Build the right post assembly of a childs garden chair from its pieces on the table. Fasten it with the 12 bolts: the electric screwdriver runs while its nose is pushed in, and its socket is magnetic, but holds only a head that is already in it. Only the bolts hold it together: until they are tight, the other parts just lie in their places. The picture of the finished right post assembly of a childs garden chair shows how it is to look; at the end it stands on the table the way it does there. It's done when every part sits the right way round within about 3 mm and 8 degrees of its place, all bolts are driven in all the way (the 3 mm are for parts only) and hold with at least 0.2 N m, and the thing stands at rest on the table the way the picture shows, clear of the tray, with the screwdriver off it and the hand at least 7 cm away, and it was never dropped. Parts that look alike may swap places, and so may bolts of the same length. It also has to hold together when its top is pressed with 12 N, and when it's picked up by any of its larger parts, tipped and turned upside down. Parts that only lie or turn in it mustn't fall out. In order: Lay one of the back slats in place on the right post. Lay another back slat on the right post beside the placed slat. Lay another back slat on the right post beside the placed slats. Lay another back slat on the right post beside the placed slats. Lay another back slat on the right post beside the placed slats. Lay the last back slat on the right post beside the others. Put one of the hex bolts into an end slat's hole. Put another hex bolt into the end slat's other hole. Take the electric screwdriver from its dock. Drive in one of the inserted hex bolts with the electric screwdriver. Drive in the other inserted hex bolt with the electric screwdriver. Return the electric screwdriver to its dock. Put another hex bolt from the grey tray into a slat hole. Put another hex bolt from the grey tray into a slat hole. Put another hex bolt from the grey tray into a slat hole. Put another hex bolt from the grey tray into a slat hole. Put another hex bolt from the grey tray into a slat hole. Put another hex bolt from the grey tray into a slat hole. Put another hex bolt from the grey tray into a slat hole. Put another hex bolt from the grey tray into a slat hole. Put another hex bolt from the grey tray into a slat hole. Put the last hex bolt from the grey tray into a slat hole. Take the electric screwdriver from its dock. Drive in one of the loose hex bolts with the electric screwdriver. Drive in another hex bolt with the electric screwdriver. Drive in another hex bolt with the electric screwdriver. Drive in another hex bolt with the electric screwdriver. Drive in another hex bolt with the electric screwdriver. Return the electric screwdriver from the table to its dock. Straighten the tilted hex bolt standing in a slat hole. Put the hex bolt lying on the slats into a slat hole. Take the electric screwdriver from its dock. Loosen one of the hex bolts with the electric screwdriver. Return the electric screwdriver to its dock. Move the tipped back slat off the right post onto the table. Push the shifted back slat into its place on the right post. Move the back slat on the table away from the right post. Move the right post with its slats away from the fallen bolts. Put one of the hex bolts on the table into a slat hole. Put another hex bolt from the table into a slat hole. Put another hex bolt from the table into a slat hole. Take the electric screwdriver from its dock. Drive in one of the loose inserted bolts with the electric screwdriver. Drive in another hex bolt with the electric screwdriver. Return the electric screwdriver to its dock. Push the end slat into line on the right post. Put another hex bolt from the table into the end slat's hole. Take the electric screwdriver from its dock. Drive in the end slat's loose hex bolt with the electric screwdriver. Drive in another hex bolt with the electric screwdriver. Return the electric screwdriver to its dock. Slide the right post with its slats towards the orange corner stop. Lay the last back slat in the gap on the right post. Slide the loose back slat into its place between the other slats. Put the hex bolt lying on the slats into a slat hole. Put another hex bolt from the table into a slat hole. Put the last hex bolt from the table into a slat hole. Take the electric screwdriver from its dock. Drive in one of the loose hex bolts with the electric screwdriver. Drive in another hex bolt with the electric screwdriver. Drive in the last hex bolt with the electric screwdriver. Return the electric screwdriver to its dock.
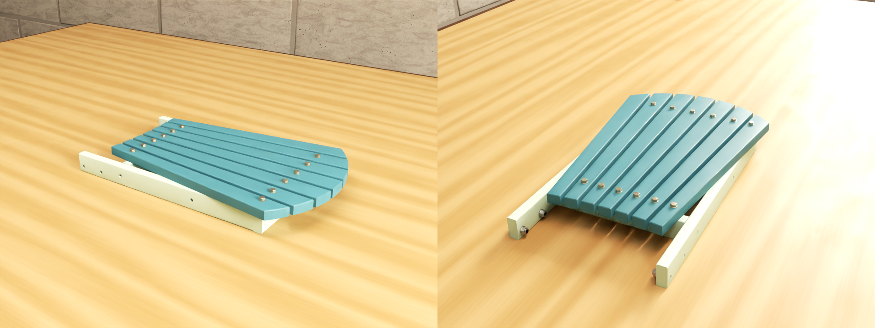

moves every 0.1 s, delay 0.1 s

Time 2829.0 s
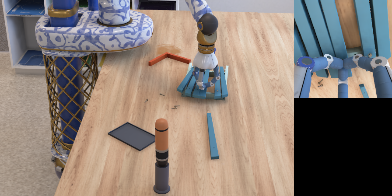C529 R554716660500600500560500420000t500492633i507504633m493504633e515607715

hold
R500501500
R500501500
R500501500t500505496
R500501501
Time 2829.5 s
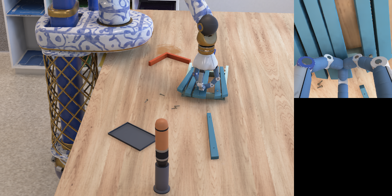C529 R554717660500600500560500420000t500493632i507504633m493504633e515607715

hold
R500500500
Rt500505497i492496494
hold
hold
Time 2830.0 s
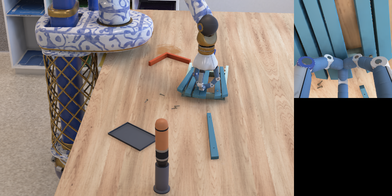C529 R554717660500600500560500420000t500493632i507503633m493504632e515607715

Rm507496495
hold
hold
hold
Rt500503498i495497496m505497496
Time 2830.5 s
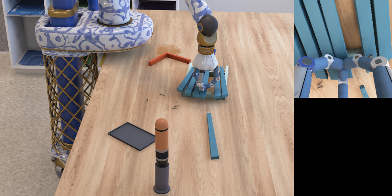C529 R554717660500600500560500420000t500493632i507504633m493504632e515607715

Rt500501499i499499499m501499499
Rt500499500i501500500m499500500
Rt500498500i502501500m498501500
Rt500497500
Rt500496500i504502500m497502500
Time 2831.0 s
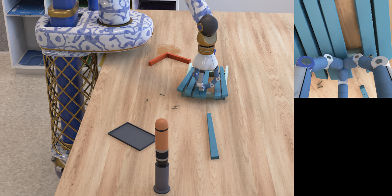C529 R554717660500600500560500420001t500492632i508504633m492504632e515607715

Ri503502500
hold
R500499500
R500497500t500499501
R500494500
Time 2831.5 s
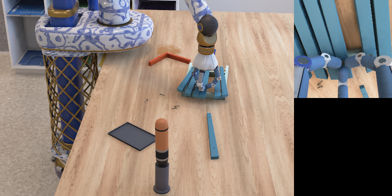C529 R554716660500600500560500420008t500488632i511506633m490506632e515607715

R500491500
R500490500
R500493500
hold
hold
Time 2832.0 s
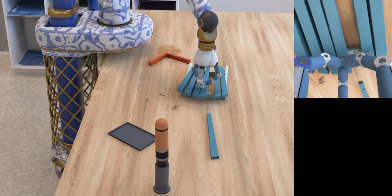C529 R554713660500600500560500420009t500487633i511506633m490506632e515605716

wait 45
R496495501
R490487503
R483485504501507500500
R478489504501518500500
R476494504500528500500
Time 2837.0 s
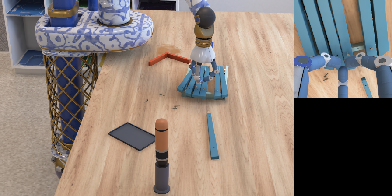C529 R549709661500600501554501416009t500487633i511506633m490506632e511600718

R477496505500535500500
R478498505501537500500
R478500505501538500500
R477500505500538501500
R477499505500538501500
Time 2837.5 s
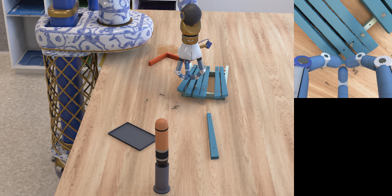C529 R537707663501600501493501400009t500487633i511506633m490506632e510594722

R478500504500538500500
R478501504500538500500
R478502504500538500500
R478504504500537500500
R477507505501531500500
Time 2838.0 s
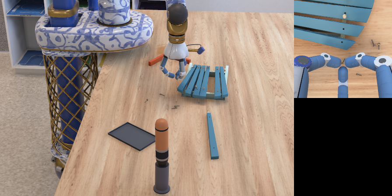C529 R525708665501600500431501427009t500487633i511506633m490506632e510592725

R477512506501523500500
R479517504500513501500
R484520503500505501500
R489520502
R493517502
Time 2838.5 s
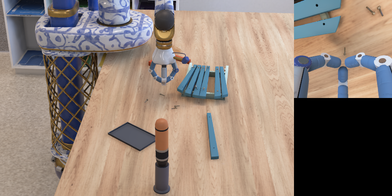C529 R515716666501600501413501450009t500487633i511506633m490506632e510595721

R496511501
hold
hold
hold
hold
hold
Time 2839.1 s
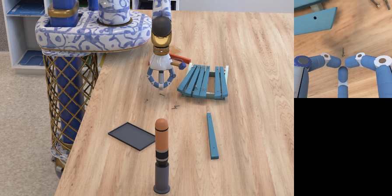C529 R513720666501600501413501450009t500487633i511506633m490506632e510596720

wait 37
R500502500
R500508500
R499513500500501500500
R499514500
R499513499
R499510500
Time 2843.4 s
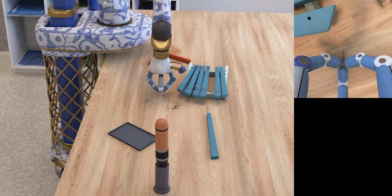C529 R513724666501600501413501451009t500487633i511506633m490506632e510599718

R500507500
hold
hold
Rt500503500i497499500m503499500
Rt500505500i496498500m504498500
Ri496498500
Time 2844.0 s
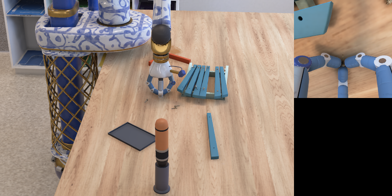C529 R513727666501600501413501451007t500488633i510506632m490506632e511601716

Rt500505500i496498500m504497500
R500501500t500501499i498499498m502499498
Rt500502497i496498496m505497496
hold
Rt500502498i497498498m504498497
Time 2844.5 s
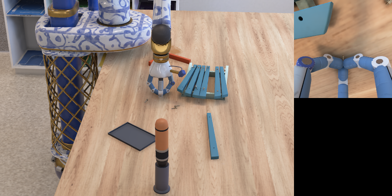C529 R513727666501600501413501451001t500492632i507504632m493504632e511601716

Ri496498498
Rt500503498i495498497m505497496
hold
Rt500504498i494497496m506496495
hold
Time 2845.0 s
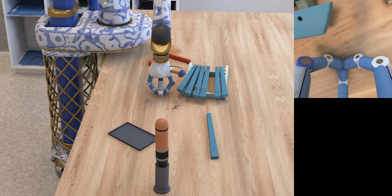C529 R513727666501600501413501451001t500492631i507504632m493504632e511601716

hold
hold
hold
R500499500
R501493500t500503498i495498497m505497496
R501486500
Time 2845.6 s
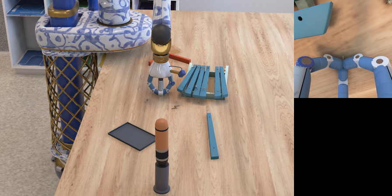C529 R513727666501600501413501451000t500492632i508504632m493504632e511601716

R503476500m505497497
R505469501m504497497
R514465502t500502498i496498497
R522465504500498500500
R528474504499486500500
